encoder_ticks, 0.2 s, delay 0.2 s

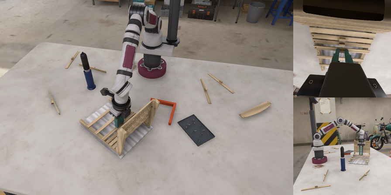R joints 1 54 75 -30 68 -75, 474 -49 57, -10 -17 -98, 89 -46 -1, 17. Camera 993 191 765, -69 -16 -70, -22 98 -1
2058,2657,2896,1704,2822,1192,17

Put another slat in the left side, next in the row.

2056,2654,2901,1706,2818,1196,13
